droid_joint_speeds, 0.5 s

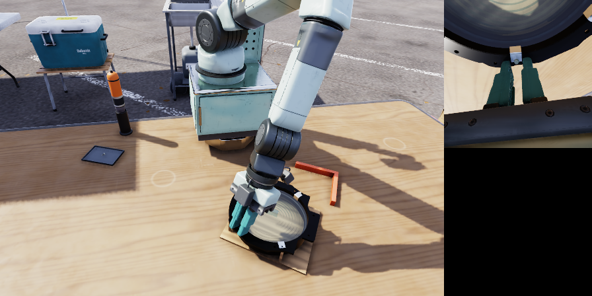R joints -29 55 -29 117 24 4 48, 456 -67 70, 20 -33 -92, 86 51 0, 16. Camera 814 -186 591, -77 16 -62, 18 98 2

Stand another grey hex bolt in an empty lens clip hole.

[0.00, 0.00, 0.00, 0.00, 0.00, 0.00, 0.00, 1.00]
